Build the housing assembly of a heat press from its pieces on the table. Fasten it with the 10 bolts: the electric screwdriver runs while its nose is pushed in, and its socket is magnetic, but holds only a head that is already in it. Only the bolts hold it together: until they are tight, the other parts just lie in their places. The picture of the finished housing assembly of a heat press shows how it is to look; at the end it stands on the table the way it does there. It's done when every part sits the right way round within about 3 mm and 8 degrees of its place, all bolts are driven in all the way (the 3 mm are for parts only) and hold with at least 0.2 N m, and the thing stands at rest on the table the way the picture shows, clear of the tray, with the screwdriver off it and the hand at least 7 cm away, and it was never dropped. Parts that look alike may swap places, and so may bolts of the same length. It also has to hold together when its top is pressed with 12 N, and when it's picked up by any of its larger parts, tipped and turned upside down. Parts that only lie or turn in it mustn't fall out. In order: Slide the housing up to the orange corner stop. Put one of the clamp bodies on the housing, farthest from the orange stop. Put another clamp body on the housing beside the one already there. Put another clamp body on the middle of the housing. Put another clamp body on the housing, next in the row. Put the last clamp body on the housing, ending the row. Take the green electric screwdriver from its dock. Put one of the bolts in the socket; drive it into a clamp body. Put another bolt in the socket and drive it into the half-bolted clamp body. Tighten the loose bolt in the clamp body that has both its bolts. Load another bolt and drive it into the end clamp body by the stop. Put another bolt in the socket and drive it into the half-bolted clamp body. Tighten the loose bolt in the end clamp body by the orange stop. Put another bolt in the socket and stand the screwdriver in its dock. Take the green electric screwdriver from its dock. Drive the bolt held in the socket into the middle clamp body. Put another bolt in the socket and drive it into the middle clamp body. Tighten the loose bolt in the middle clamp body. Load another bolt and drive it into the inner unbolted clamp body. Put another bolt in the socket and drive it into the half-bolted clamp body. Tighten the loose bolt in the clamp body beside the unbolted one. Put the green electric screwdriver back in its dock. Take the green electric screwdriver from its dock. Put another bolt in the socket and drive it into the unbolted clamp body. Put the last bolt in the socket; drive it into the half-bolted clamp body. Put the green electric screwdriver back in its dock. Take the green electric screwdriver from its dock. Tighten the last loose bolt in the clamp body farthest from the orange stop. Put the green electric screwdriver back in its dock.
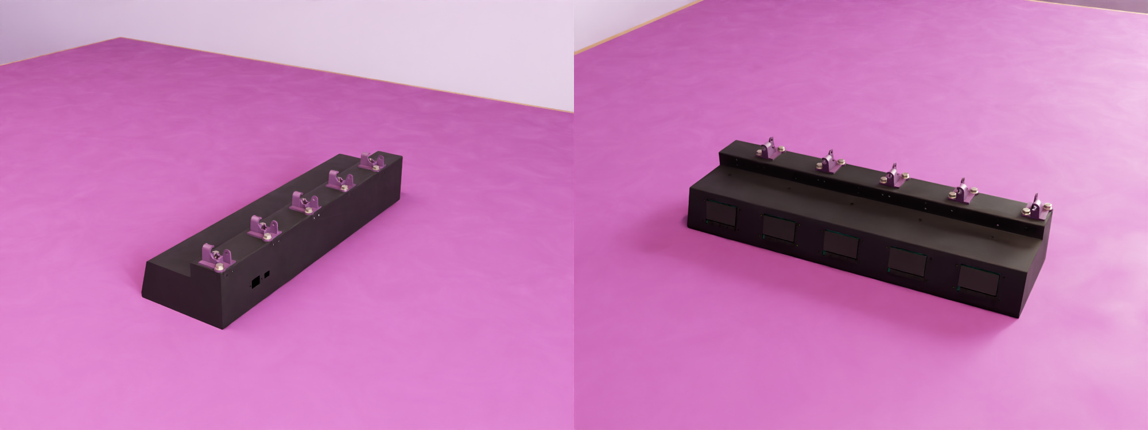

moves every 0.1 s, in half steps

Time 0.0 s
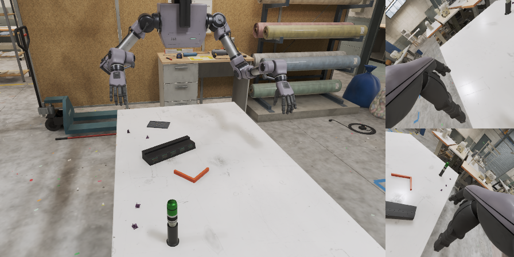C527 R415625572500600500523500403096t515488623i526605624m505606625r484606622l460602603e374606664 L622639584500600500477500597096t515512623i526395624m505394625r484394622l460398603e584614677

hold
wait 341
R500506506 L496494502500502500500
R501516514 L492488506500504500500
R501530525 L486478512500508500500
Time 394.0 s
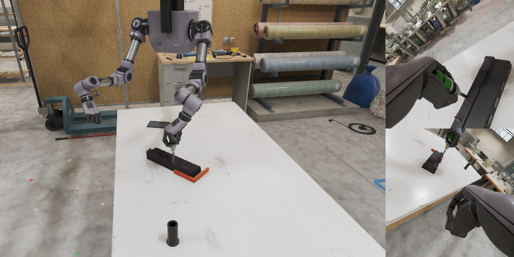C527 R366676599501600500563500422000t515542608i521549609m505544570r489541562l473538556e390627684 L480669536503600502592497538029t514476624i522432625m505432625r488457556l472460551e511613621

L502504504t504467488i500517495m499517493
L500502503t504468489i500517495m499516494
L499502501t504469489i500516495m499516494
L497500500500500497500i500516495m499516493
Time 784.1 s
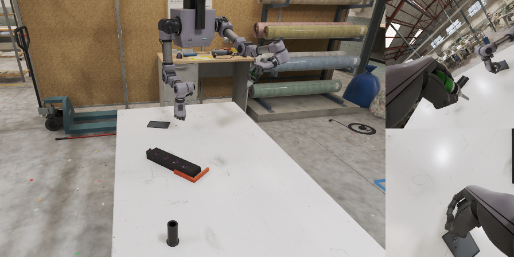C527 R485692665479576562524565428000t516542607i521549609m505544566r488542560l473539554e462641728 L591615636456588483581547535029t515476624i522432625m505432626r488457556l472460551e593586718

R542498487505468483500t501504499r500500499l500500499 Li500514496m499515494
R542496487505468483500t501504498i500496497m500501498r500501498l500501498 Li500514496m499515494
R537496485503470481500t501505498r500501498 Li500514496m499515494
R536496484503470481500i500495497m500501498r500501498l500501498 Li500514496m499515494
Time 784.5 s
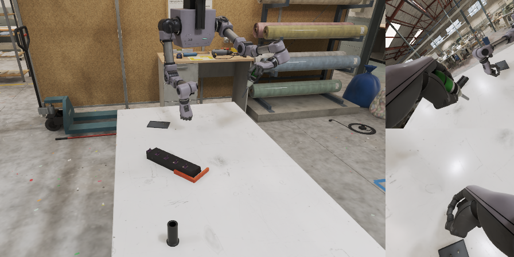C527 R493691662475577559549563440000t516542607i521549609m505545565r488543558l472540552e466640723 L591615636456588483581547535029t515476624i522432625m505432626r488457556l472460551e593586718

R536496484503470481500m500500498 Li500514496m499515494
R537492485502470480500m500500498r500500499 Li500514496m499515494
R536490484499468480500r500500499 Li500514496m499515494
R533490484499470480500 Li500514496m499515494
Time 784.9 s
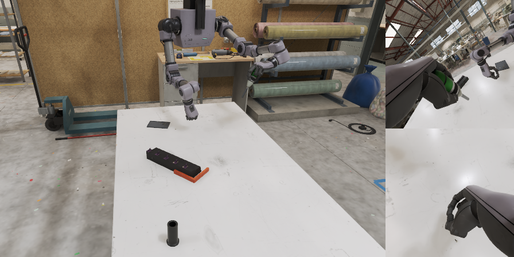C527 R501690658473580554570555454000t516542608i521549609m505545563r488543556l472540551e470639718 L591615636456588483581547535029t515476624i522432625m505432626r488457556l472460551e593586718

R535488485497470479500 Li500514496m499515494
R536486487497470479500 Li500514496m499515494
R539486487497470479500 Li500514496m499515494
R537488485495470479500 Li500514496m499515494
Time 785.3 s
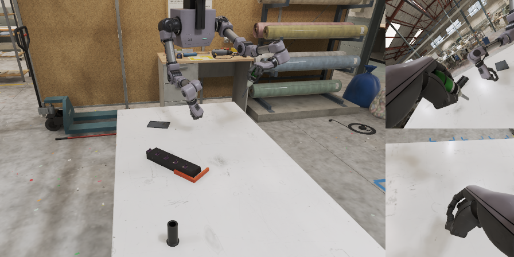C527 R509687655474585546586542472000t516542608i521549609m505545563r488543556l472540551e473637713 L591615636456588483581547535029t515476624i522432625m505432626r488457556l472460551e593586718

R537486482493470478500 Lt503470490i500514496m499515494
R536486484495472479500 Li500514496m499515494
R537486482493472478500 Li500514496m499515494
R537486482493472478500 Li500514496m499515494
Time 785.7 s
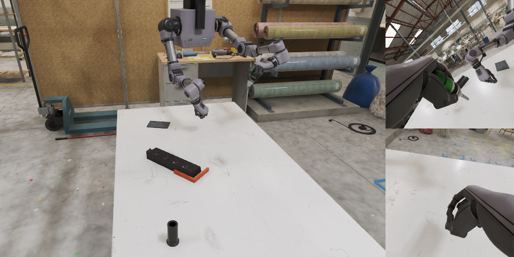C527 R517685651479591536596526490000t516542608i521549609m505545563r488543556l472540551e476635709 L591615636456588483581547535029t515476624i522432625m505432626r488457556l472460551e593586718

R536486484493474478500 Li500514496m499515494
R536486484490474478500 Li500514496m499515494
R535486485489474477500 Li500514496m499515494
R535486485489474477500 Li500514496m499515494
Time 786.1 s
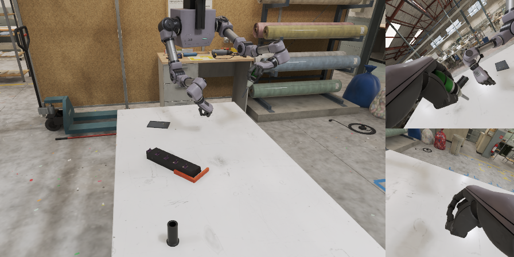C527 R526682647489596526599509509000t516542608i521549609m505545563r488543556l472540551e479633705 L591615636456588483581547535029t515476624i522432625m505432625r488457556l472460551e593586718

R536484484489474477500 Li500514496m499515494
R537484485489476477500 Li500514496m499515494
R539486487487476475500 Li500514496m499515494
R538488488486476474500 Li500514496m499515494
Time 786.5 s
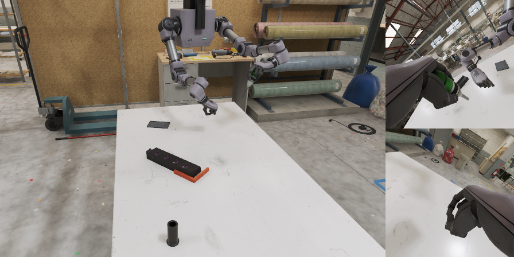C527 R534679644502599516596493528000t516542608i521549609m505545563r488543556l472540551e481630701 L591615636456588483581547535029t515476624i522432625m505432625r488457556l472460551e593586718

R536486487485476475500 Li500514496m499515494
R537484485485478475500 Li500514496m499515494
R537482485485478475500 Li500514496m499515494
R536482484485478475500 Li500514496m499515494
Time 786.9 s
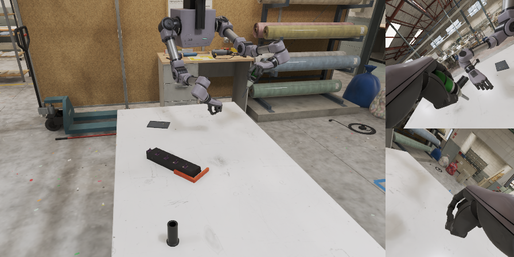C527 R543675641519598506587480546000t516542608i521549609m505545563r488543556l472540551e483628697 L591615636456588483581547535029t515476624i522432625m505432626r488457556l472460551e593586718

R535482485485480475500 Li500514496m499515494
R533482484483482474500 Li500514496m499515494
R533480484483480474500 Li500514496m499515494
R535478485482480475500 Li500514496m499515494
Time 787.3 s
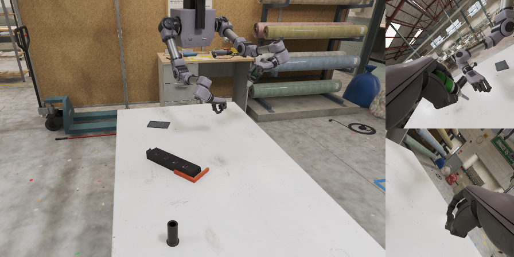C527 R551671637537593499574472561000t516542608i521549609m505545563r488543556l472540551e485625693 L591615636456588483581547535029t515476624i522432625m505432626r488457556l472460551e593586718

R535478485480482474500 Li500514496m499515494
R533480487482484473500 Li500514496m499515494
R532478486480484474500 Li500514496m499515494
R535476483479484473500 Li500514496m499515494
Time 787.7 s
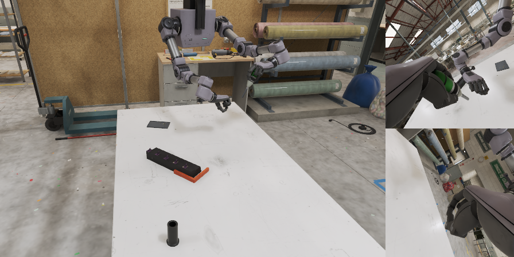C527 R559666634555583491560469574000t516542608i521549609m505545563r488543556l472540551e487621690 L591615636456588483581547535029t515476624i522432625m505432626r488457556l472460551e593586718

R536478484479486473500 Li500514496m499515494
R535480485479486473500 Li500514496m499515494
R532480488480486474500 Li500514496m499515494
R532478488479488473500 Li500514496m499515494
